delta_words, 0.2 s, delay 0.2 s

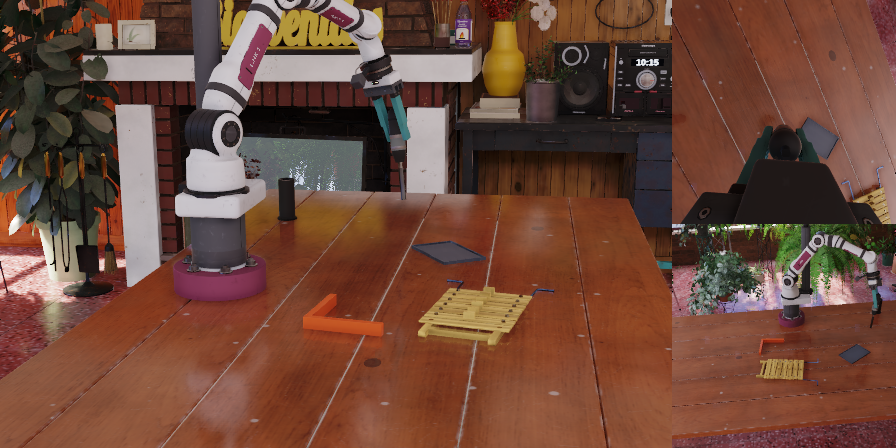R 131 285 2062, 30 95 10, 74 -16 -65, 32. Camera 514, 0 23 97, 100 1 0

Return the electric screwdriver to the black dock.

R left 54 up 12 away 65 tipaway 2 ccw 11 tipleft 3 close 32
